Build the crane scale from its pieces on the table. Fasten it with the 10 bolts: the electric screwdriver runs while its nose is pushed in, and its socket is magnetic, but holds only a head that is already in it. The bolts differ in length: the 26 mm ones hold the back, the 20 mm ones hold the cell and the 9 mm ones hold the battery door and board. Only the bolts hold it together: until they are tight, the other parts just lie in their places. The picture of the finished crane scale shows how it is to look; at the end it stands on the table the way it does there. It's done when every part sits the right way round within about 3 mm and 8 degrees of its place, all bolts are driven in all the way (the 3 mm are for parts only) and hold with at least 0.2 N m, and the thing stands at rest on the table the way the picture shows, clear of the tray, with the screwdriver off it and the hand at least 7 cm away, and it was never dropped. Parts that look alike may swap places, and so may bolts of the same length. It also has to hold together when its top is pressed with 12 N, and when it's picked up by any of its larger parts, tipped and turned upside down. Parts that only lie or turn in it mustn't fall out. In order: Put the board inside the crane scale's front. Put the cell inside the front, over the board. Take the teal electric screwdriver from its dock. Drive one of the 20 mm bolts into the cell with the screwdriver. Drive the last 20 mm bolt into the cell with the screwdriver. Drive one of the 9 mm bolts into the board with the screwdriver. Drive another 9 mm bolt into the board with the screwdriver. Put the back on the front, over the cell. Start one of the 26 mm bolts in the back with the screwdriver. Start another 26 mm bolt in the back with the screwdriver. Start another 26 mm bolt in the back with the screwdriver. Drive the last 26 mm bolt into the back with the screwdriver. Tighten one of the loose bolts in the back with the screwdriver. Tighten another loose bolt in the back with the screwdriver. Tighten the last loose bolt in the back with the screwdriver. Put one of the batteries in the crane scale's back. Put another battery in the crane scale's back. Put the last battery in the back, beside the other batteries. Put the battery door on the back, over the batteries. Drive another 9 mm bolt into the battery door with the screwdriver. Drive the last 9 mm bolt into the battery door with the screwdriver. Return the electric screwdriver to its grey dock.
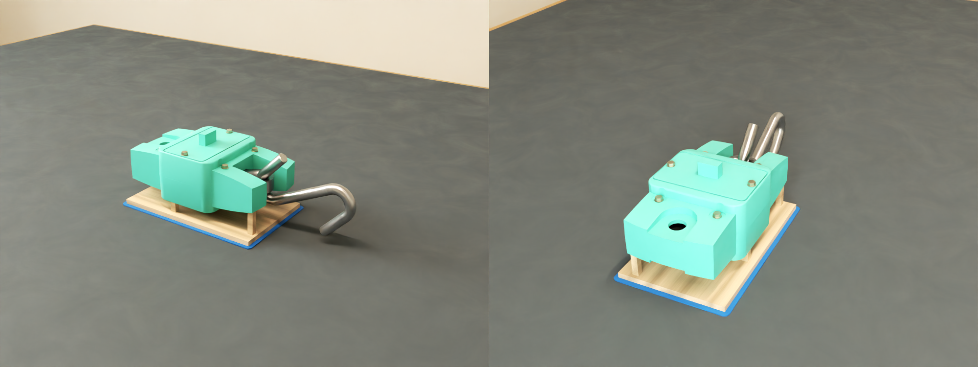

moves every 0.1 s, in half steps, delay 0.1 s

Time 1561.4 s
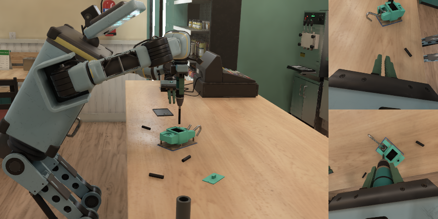C515 R522586651503600500509500400036e496533578 L515615721506570429400500491010e436575774

hold
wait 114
R498500500
R500506500
R500512500
R500512502
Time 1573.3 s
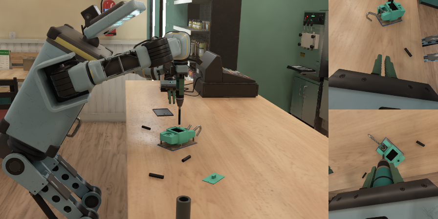C515 R522587651503600500509500400036e496534578 L515615721506570429400500491010e436575774

R500510502
R500508500
R498504500
hold
hold
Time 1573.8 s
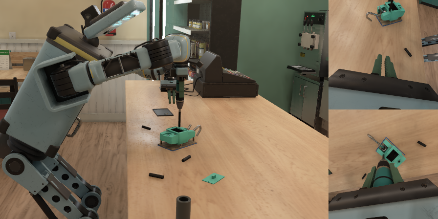C515 R522590651503600500509500400036e496535578 L515615721506570429400500491010e436575774

hold
hold
hold
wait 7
R500502500
R502500500
